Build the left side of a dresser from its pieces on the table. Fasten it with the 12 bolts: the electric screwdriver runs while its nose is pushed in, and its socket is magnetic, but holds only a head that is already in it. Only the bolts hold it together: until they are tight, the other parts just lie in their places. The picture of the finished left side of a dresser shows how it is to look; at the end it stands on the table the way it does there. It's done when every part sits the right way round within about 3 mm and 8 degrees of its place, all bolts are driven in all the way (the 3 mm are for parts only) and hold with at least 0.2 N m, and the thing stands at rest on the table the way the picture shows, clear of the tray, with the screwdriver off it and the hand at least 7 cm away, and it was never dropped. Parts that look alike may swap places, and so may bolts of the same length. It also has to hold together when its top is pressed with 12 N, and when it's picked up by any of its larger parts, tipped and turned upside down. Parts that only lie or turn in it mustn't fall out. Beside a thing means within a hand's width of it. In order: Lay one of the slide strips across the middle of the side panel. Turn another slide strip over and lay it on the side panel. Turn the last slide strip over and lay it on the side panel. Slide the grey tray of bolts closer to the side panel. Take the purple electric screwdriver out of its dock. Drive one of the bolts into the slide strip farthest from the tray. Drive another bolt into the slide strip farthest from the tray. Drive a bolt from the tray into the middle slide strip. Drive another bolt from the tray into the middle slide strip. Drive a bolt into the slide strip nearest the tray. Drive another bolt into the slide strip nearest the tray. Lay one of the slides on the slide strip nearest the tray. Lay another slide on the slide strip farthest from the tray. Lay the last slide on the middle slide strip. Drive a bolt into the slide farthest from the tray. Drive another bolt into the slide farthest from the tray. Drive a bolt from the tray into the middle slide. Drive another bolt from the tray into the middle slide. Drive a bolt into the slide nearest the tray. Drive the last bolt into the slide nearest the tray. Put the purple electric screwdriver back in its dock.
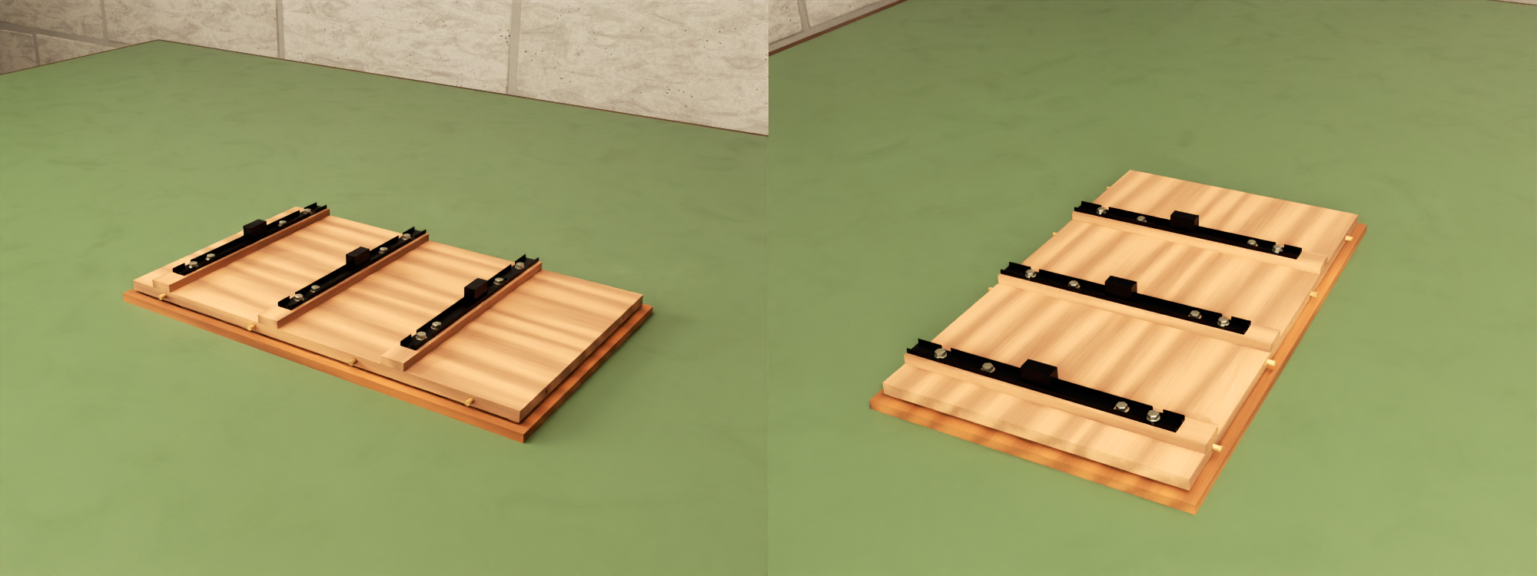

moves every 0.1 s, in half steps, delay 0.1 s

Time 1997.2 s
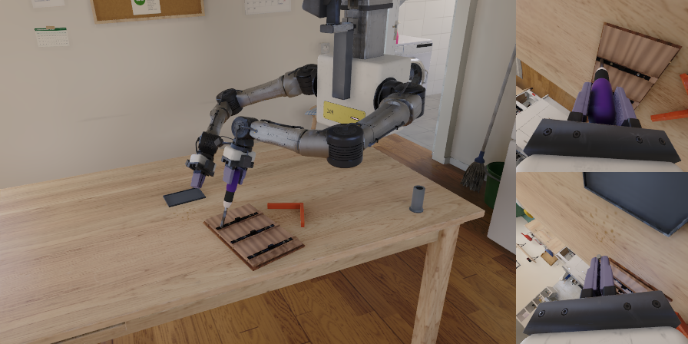C526 R434675578469565431547573548002e459628690 L468654539469592476572539557034e552610507

R530488488490486533500 L500470500
R533488487490486533500e511522509 L498468499e498476499
R535488487490486533500 L500472500
R534488486490486533500 L500478500
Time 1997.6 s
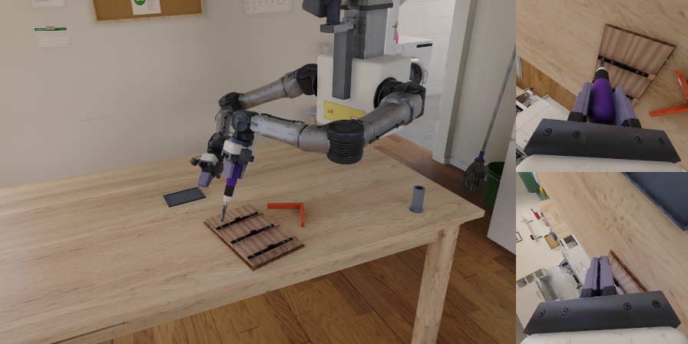C526 R441672575463552423523586546002e461634692 L468648539469592476572539557034e552606506

R534488486490486533500 L500486500
R534488489490486533500
R533488487490486533500
R533488487490486533500 L500498500
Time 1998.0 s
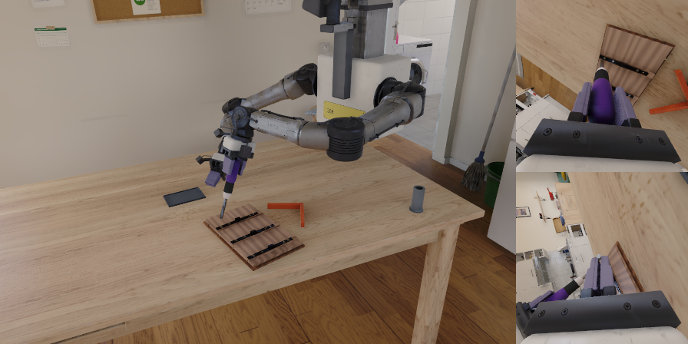C526 R448670573460536416496591541002e465641693 L468646539469592476572539557034e552605506

R534488486490486533500e514528501
R534488486490486533500
R534488489490486533500
R536488490490486533500
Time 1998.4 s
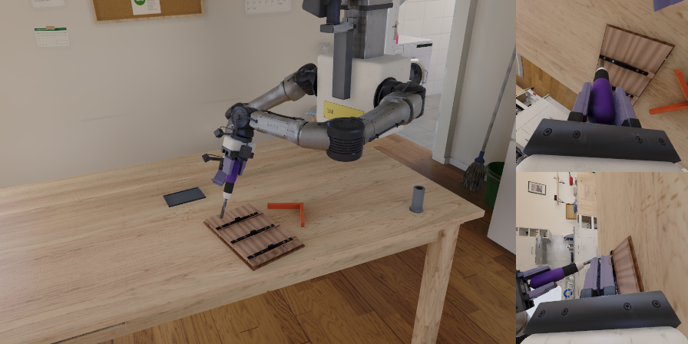C526 R456668570463520409470590532002e468647694 L468646539469592476572539557034e552605506

R536488490490486533500
R536486490490486533500
R537484488490486533500e521528499
R539484489490488533500
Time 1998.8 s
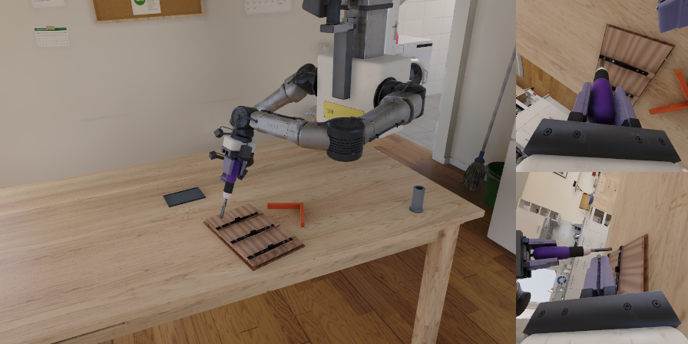C526 R464665568469505405446581522002e473654694 L468646539469592476572539557034e552605506

R537486491490488533500
R539488489490486533506
R536488490491486531500
R530490491492488527500e526532495
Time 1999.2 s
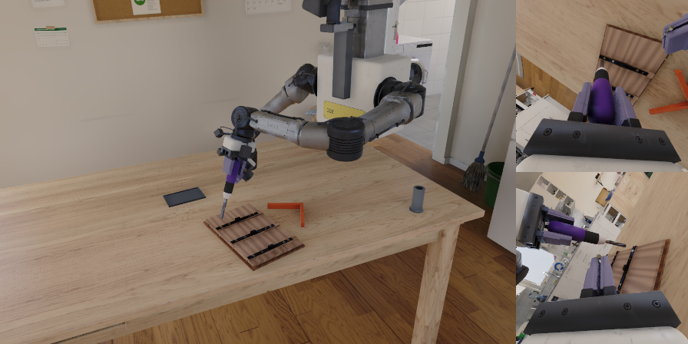C526 R472663566479492402427567510006e479662693 L468646539469592476572539557034e552605506

R522492494494492521500
R515496497495494514500
R508498499497496508500
hold
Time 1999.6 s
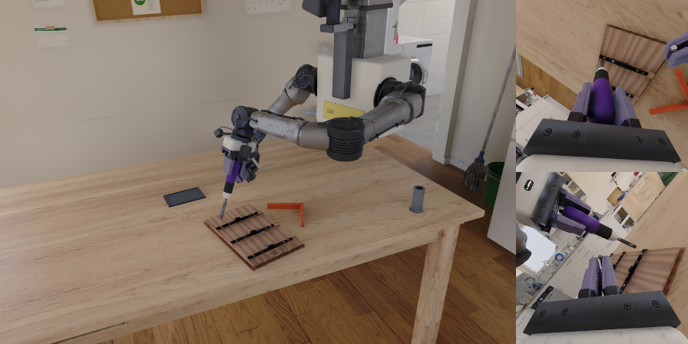C526 R475662565485486402419559504006e483667693 L468646539469592476572539557034e552605506

hold
hold
R500500500
hold
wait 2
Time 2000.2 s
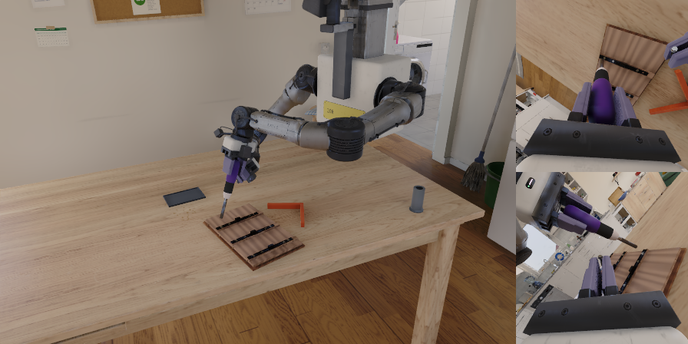C526 R475662566486486402419558504006e484667693 L468646539469592476572539557034e552605506

R500500500
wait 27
R500500500500500500494
R500500500502500504500 L498488503500500497500
R499500502503500510500 L497474508501500496500
R494500501505502516500 L493450512506500492500
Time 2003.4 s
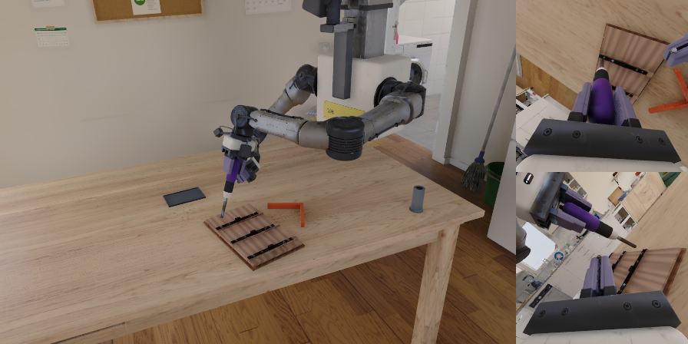C526 R475662566486487402417556504002e483666693 L468644540471593477573538557034e551604507

R496502499507502523500 L494432518510500487500
R494500498509502530500 L491414521514500483500
R493502499513502535500 L489404524513502480500
R493502502513502535500e457450500 L486400525514502478500
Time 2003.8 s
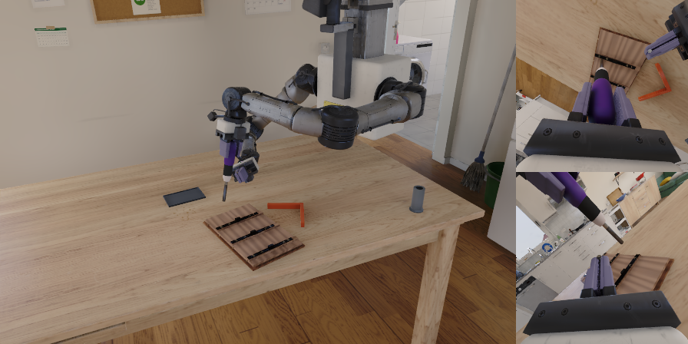C526 R474662566487491401407536509002e477659693 L467627544483597485577522560034e545595513

R493502502513502535500 L488402526515500481500
R493502502513502535500 L494418534512500484500e476444544
R493502502511502531500 L501440541508500486500e483444538
R493502502509502525500 L510470549505500491500
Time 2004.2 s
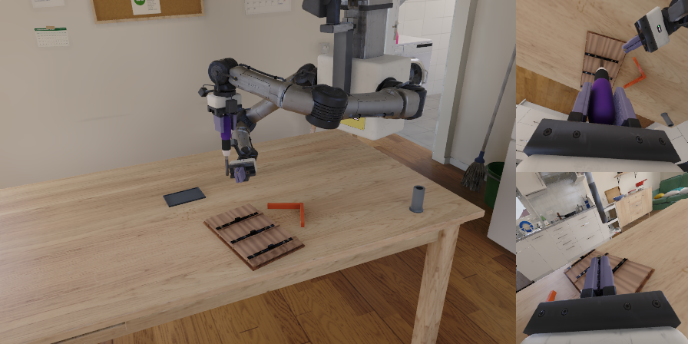C526 R472663566487496401401511513002e470650692 L465610552496600495579506561034e540584523

R496502502506502518500 L517492554502500497500e495486514
L519508553
R500498500500500503500 L520510546
L514508534
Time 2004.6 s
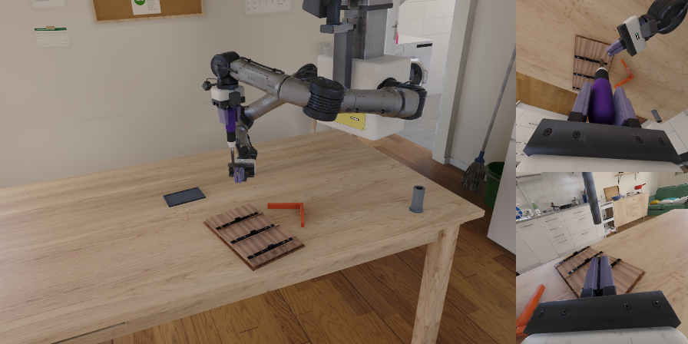C526 R472663567486498401401502514002e468648692 L469611563497600496579505561034e539583524

L508504522
L504500511
L502500504501500498500
hold
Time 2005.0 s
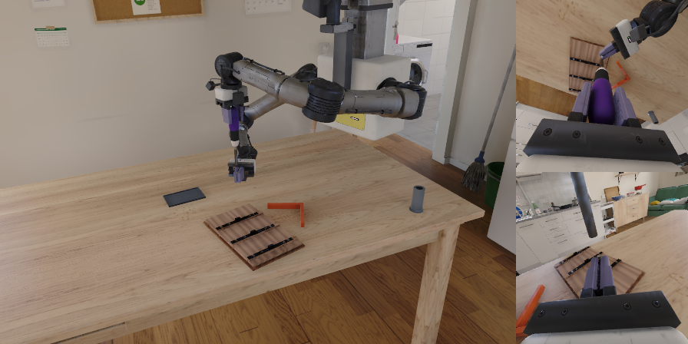C526 R471663567486498401401502514002e468648692 L471612566498600496579504561034e538583525

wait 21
L497500500
L496506499
L497514500
L497518500
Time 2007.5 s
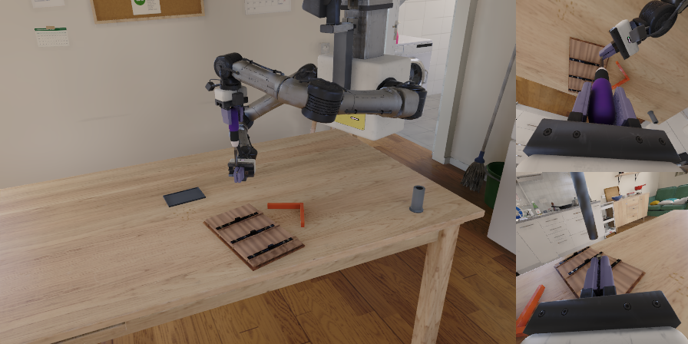C526 R471663567486498401401502514002e468648692 L470613566498600496579504561034e538584525

L499518502
L500516500
L500512500
L500510500
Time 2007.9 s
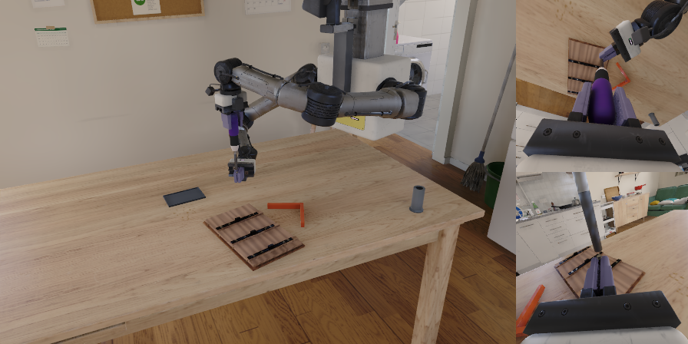C526 R471663567486498401401502514002e468648692 L470617566498600496579504561034e538587524

L502508501
L500508500
L498506499
L498508499
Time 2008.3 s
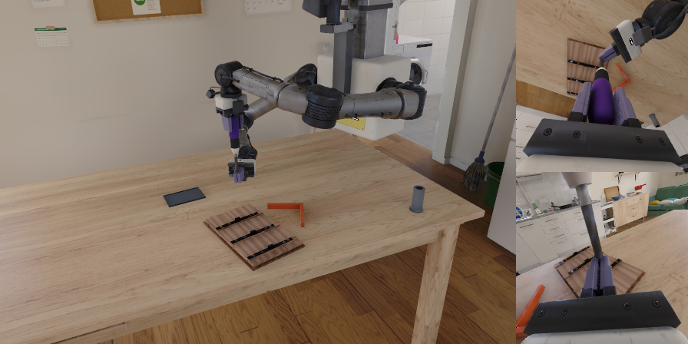C526 R471664567486498401401502514002e468648692 L470619566498600496579504561034e538588524

L500510500
L501512498
L500512497
R500494497
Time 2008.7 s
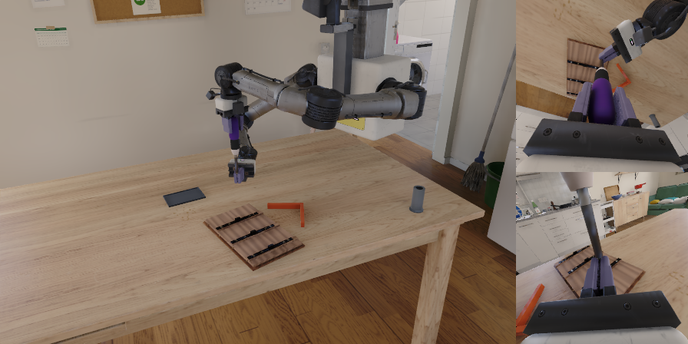C526 R471664567486498401401502514001e468648692 L470620566498600496579504561034e538589524

hold
hold
R500496500 L499502502
L499496502
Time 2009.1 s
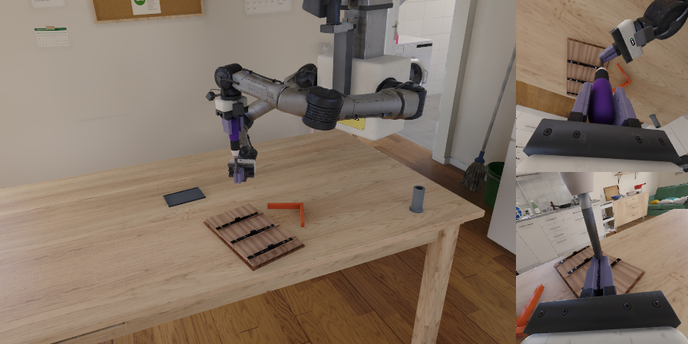C526 R471664566486498401401502514002e468648692 L470620566498600496579504561034e538588524

hold
L500500500
hold
hold
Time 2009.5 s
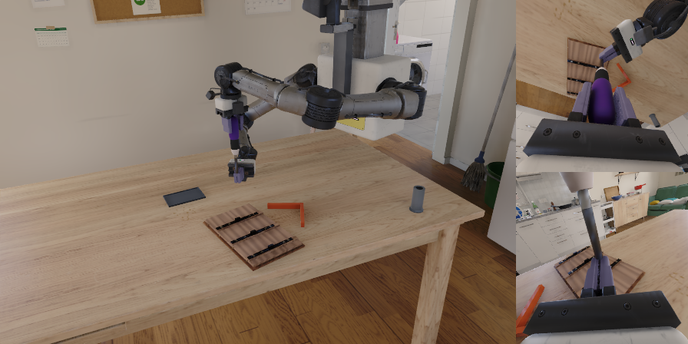C526 R471663566486498401401502514001e468648692 L470620566498600496579504561034e538588524

hold
hold
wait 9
R500498500500500500514 L500500500
R500498500500500500512 L500498500
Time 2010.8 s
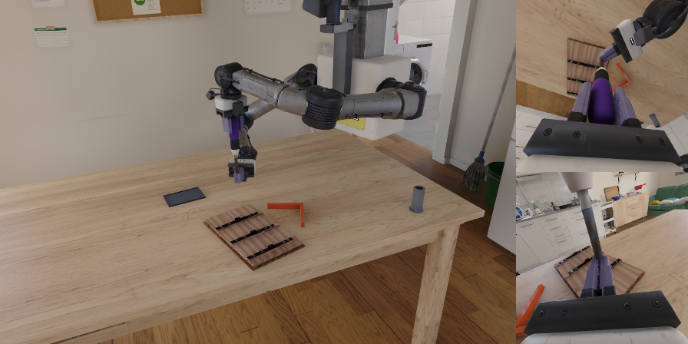C526 R471664566486498401401502514001e468648692 L470620566498600496579504561034e538588524

L500496500
hold
hold
hold
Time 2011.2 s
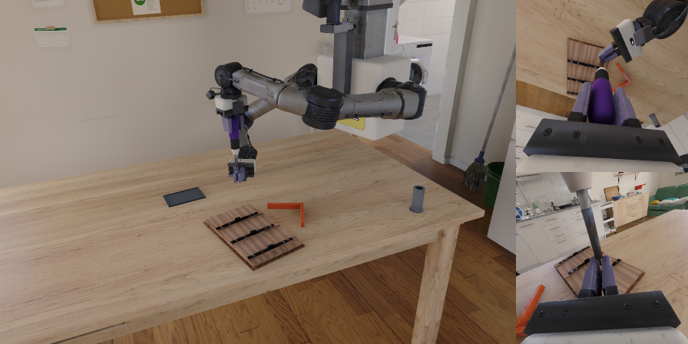C526 R471663566486498401401502514013e468648692 L470619566498600496579504561034e538588524

hold
hold
L500494500
L499490502
L499484502
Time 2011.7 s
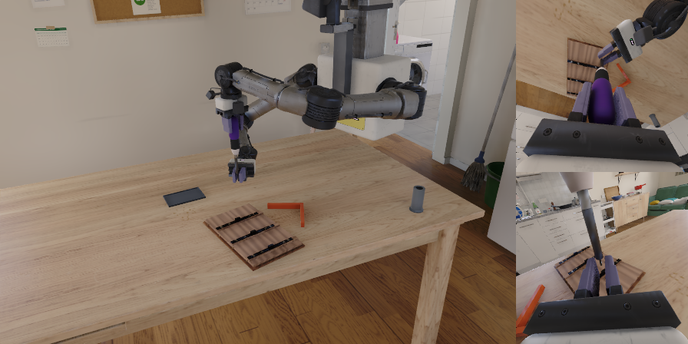C526 R471663567486498401401502514013e468648692 L470619566498600496579504561034e538588524

L501476498e502480501
L505478494
L510492487
R500500503 L518516481
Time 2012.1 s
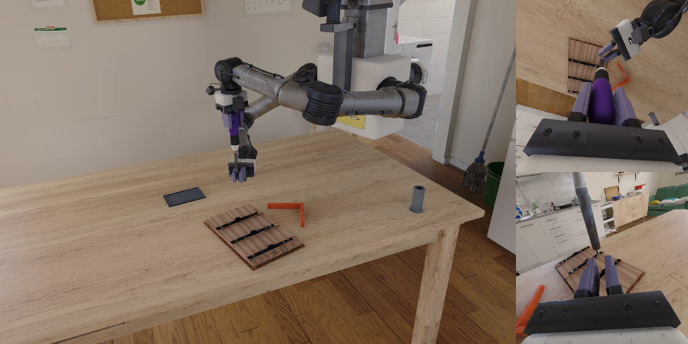C526 R471663566486498401401502514013e469648692 L471615565498600496579504561034e539585523

R501496508 L526542470
R502496520 L529562462
R504496534 L529568459
R504494546 L531570461
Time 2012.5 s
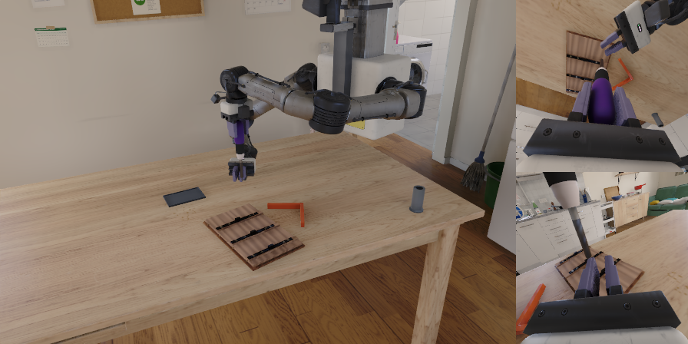C526 R472663569486498401401502514013e469647696 L476625558498600496579504561034e545593514

R505492552504502498500 L531570463e535536459
R506492548509504495533e491458541 L530562468
R503494535515506491500 L522548474e525526474
R502498524521508489500 L514536483
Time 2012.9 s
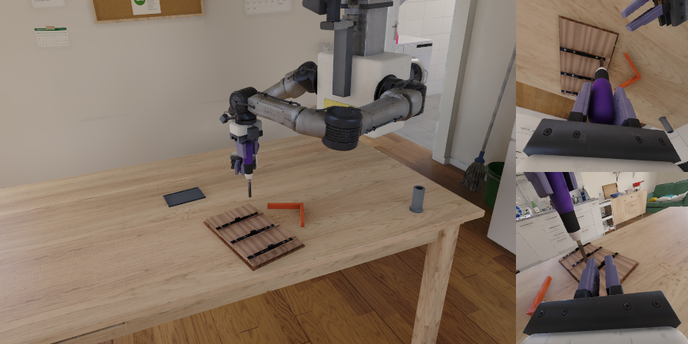C526 R473662580484503401401504516013e468639705 L483640551498600496579504561034e551601506

R499494514527510485500 L505514494
R497500510531512483500 L501510498
R500500510534512483500
R501500511534512483500 L500498500
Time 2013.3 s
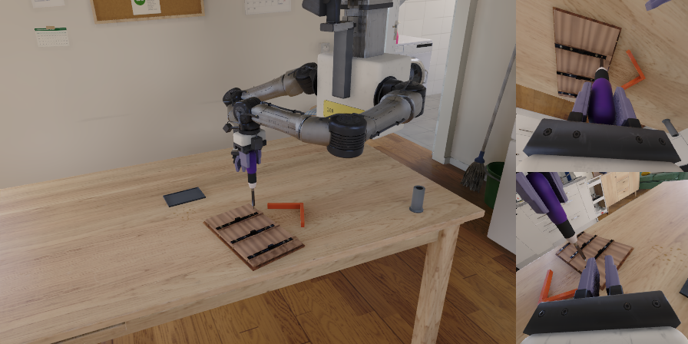C526 R473661584478525406404511525016e462626703 L484644550498600496579504561034e552602506

R501498511532512482500
R501498511532512482500
R503498510534512483500
R503498510532512482500e479450468
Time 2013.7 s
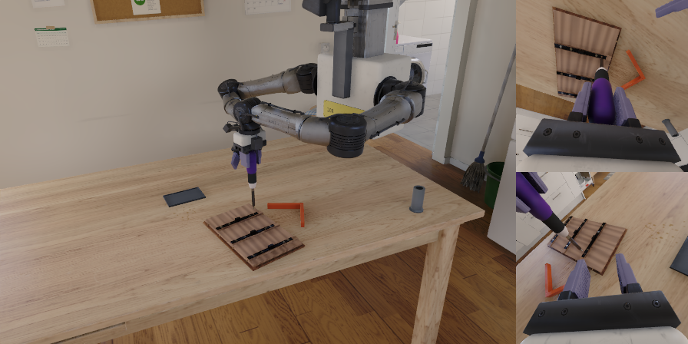C526 R474660587475549417408515537046e458616698 L484644550498600496579504561034e552602506

R501498511532512482500 Le500498500
R500498513532512482500e488456470
R501498511532512482500
R503502512534512483500
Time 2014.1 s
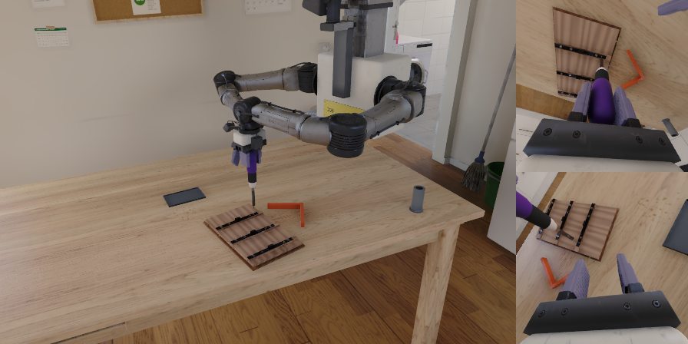C526 R474659589476570433414517549046e455607692 L484644549498600496579504561034e552603506

R503496512534512483500
R501496511532512482500
R503496512532512482500
R505496514531512483500
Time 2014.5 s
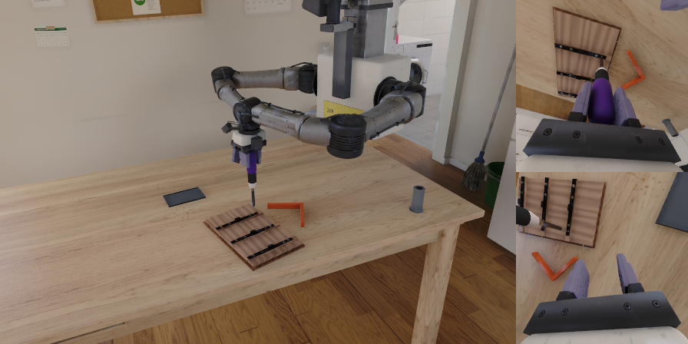C526 R475658592481587454421515560046e453600685 L484644550498600496579504561034e552603506

R503494512531512483500
R503494512532512482500
R502494514534512483500
R505494514531512483500e497478468
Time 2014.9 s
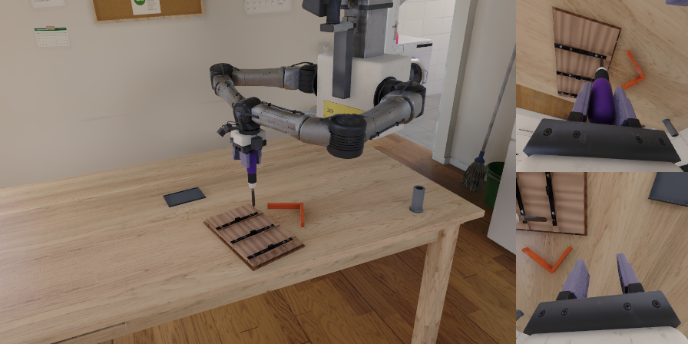C526 R476657595490597477429509569046e453596678 L484644550498600496579504561034e552603506

R504494511527510485500
R503496510521508489500
R502498507516506492500
R500498503508504496500
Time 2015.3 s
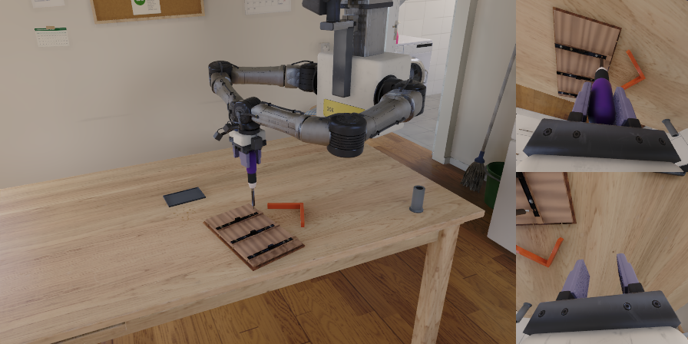C526 R477655597499600496434502575046e452593674 L484644549498600496579504561034e552602506

hold
hold
hold
hold
hold
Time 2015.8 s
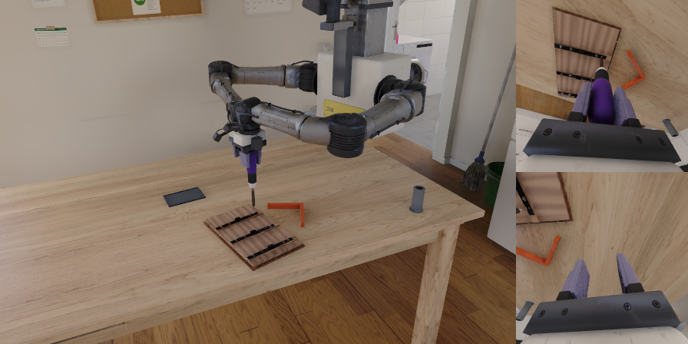C526 R477655597500600498435502576046e452593673 L484644550498600496579504561034e552602506

hold
hold
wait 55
L500500500
L500502497
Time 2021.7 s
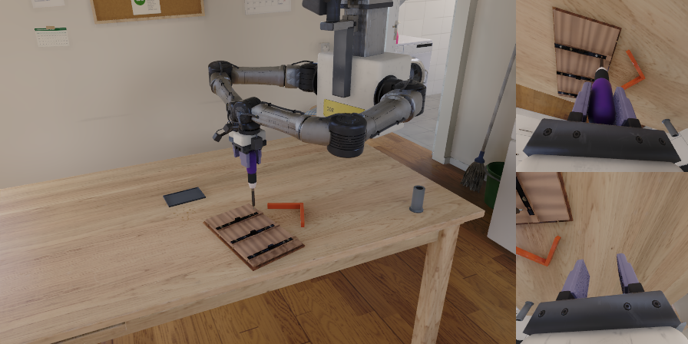C526 R477655597500600498435502576046e452593673 L484644550498600496579504561034e552602506

L500504497
L500506500
L500508500
L500510500
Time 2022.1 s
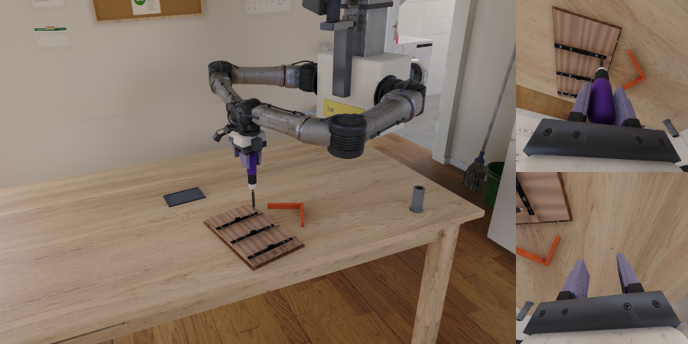C526 R477655597500600498435502576046e452593673 L484645549498600496579504561034e553603506

L500510500
L500508503
L499506502
L500506500
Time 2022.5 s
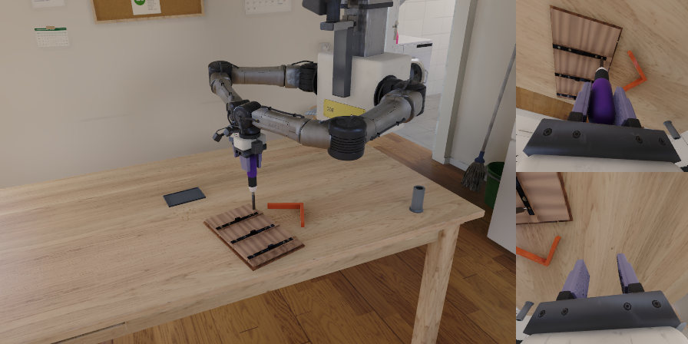C526 R477655597500600498435502576046e452593673 L484648550498600496579504561034e552604506

L498504499
L498504499
L498504499
L500506500
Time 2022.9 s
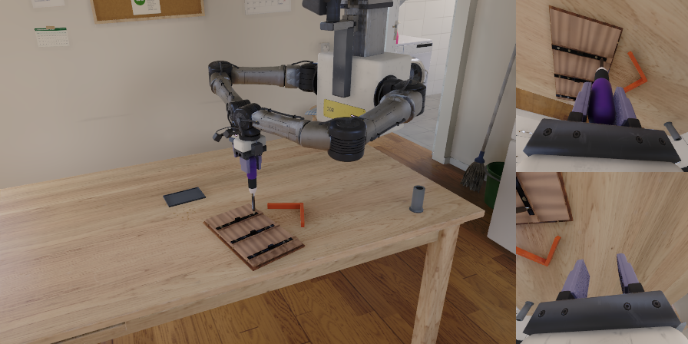C526 R477655597500600498435502576046e452593673 L484649549498600496579504561034e553605506

L500504500
L500504500
L500504500
L500504500
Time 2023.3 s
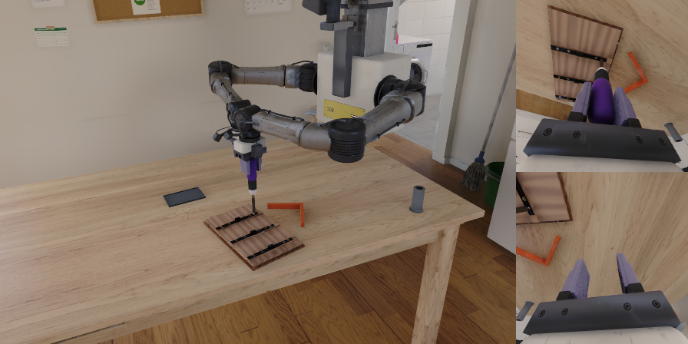C526 R477655597500600498435502576046e452593673 L484651549498600496579504561034e553606506

hold
hold
hold
hold
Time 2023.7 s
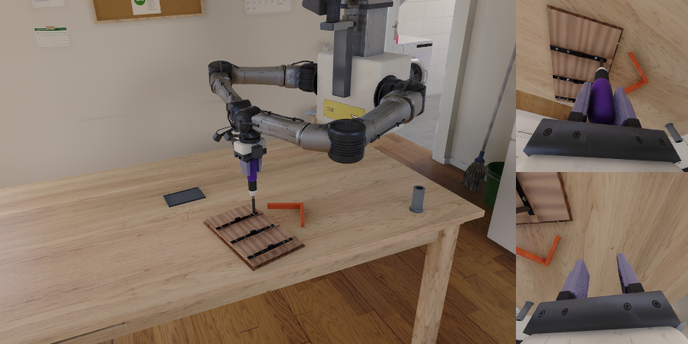C526 R477655597500600498435502576046e452593673 L484651550498600496579504561034e553606506

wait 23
L501498498
hold
L500498497
L498500499
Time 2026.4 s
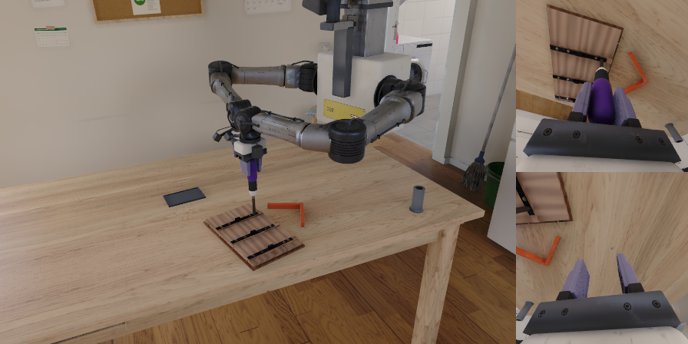C526 R477655597500600498435502576046e452593673 L484651549498600496579504561034e553606506

hold
hold
hold
hold
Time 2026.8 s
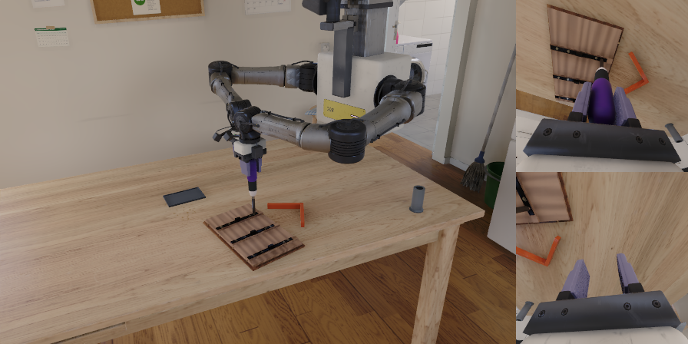C526 R477655597500600498435502576046e452593673 L484651549498600496579504561034e553606506

hold
hold
hold
hold
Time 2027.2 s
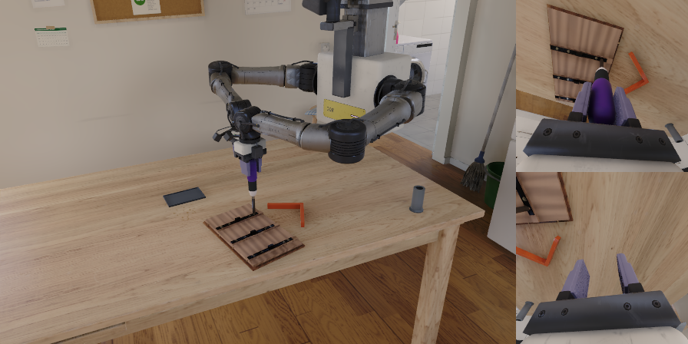C526 R477655597500600498435502576046e452593673 L484651549498600496579504561034e553606506

hold
hold
hold
L502498501
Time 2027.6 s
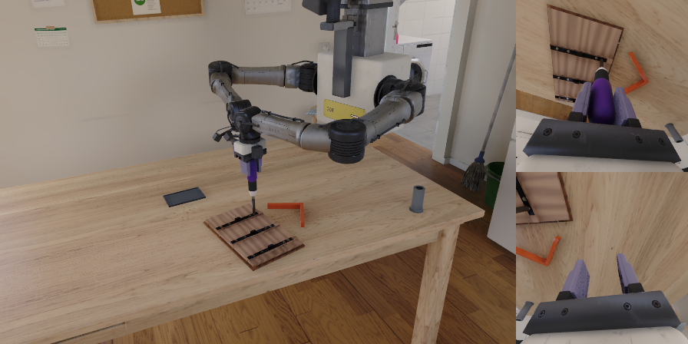C526 R477655597500600498435502576046e452593673 L484651549498600496579504561034e553606506

L502496501
hold
L498498499
hold
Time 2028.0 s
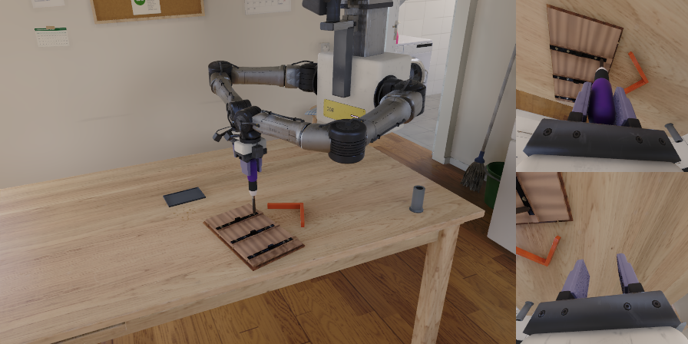C526 R477655597500600498435502576046e452593673 L484651549498600496579504561034e553606506

hold
hold
hold
hold
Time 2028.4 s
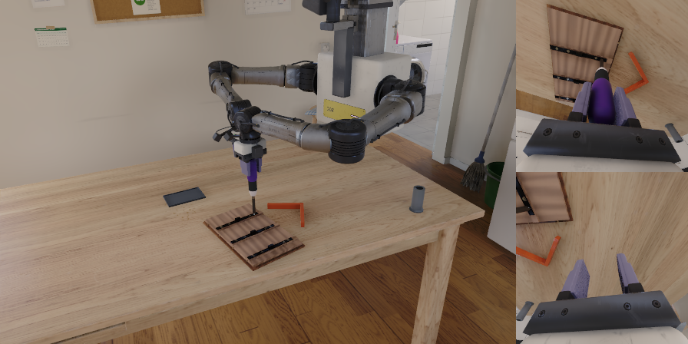C526 R477655597500600498435502576046e452593673 L484651549498600496579504561034e553606506

hold
hold
hold
hold
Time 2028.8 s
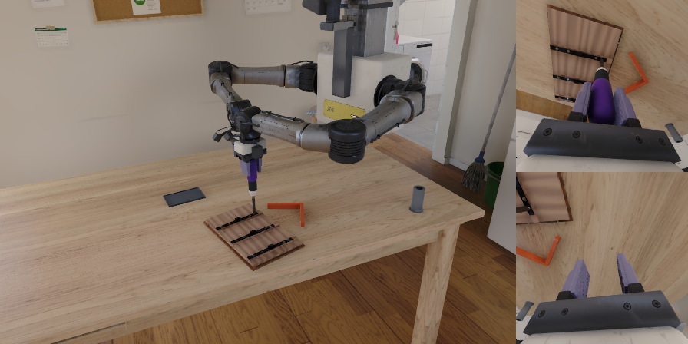C526 R477655597500600498435502576046e452593673 L484651549498600496579504561034e553606506

hold
hold
L500500500
L500504500
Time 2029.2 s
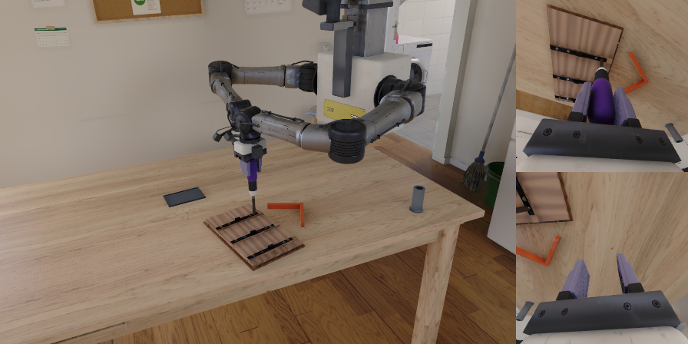C526 R477655597500600498435502576046e452593673 L484651549498600496579504561034e553606506

L500508500
L500510500
L500510500
hold
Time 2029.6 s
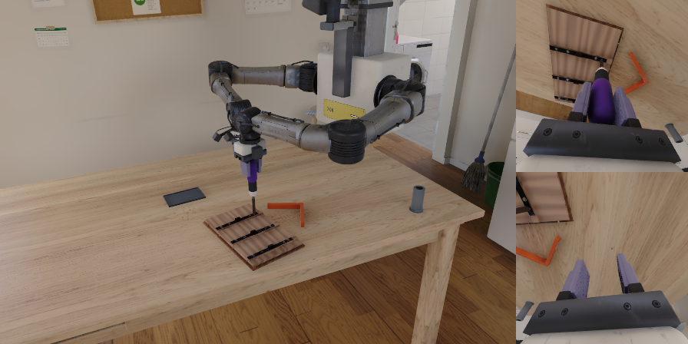C526 R477655597500600498435502576046e452593673 L484652549498600496579504561034e553607506

hold
L500508500
hold
hold
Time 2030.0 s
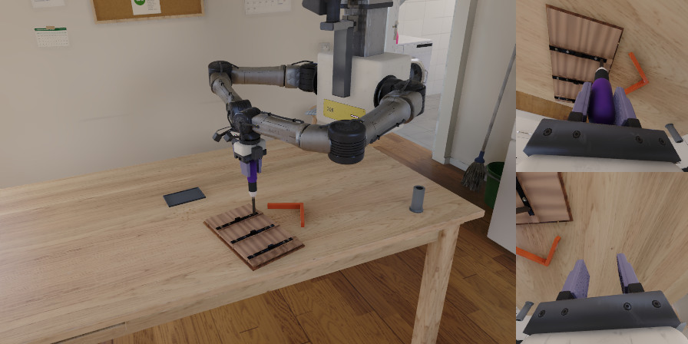C526 R477655597500600498435502576046e452593673 L484652549498600496579504561034e553607506

hold
hold
hold
Le503536502
